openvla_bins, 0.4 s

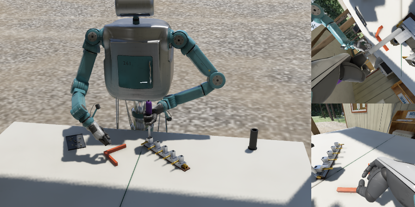R -236 196 1923, 56 54 63, 31 57 -76, 2, tips 18 35 106, 18 59 108, 7 44 74. L -33 99 1895, -5 53 -85, 100 6 -2, 0, tips 35 -63 103, 20 -36 69, 5 -37 67. Base. Camera 1841, -2 -90 -43

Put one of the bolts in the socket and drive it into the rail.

128 128 128 128 128 128 5 128 128 128 128 128 128 128 128 128 128 127 130 128 127 129 0 128 128 128 128 128 128 128 129 128 128 128 128
